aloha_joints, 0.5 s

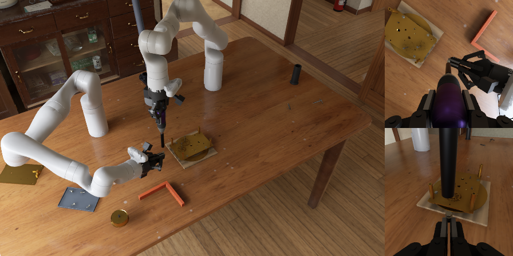R joints -53 90 -73 95 20 63 98, 431 -196 84, -32 87 -39, 94 34 0, 3. L joints 59 47 17 38 -13 96 -85, 424 -172 296, 0 0 -100, 59 -81 0, 33. Camera 1343 -610 1194, -61 39 -69, 53 85 0
[1.034, 0.818, 0.298, 0.666, -0.220, 1.676, -1.480, 0.39, -0.917, 1.578, -1.274, 1.665, 0.341, 1.096, 1.704, 0.03]

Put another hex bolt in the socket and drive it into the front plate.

[1.040, 0.815, 0.296, 0.728, -0.217, 1.617, -1.474, 0.00, -0.917, 1.577, -1.274, 1.665, 0.341, 1.096, 1.704, 0.00]
